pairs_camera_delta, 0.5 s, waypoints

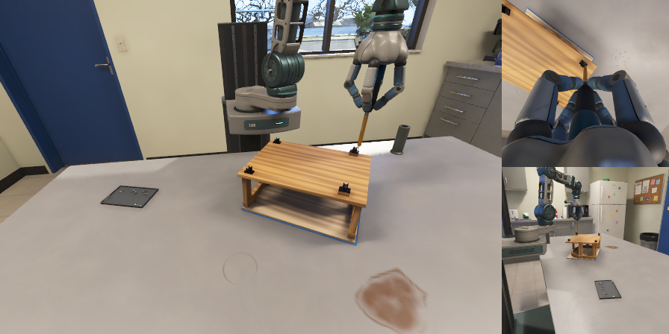R 302 -164 579, 4 86 50, 80 27 -53, 19, tips 0 -19 155, 19 0 155, 0 19 155, -19 0 155. Base. Camera 448, -4 -86 -51

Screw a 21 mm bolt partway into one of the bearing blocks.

position x=+0 y=+4 z=+2 grip=-15 thumb thumb_x=+0 thumb_y=+21 thumb_z=-13 index index_x=-32 index_y=+0 index_z=-22 middle middle_x=+0 middle_y=-33 middle_z=-23 ring ring_x=+33 ring_y=+0 ring_z=-23 | base forward=+0 left=+0 turn_left=+0.0
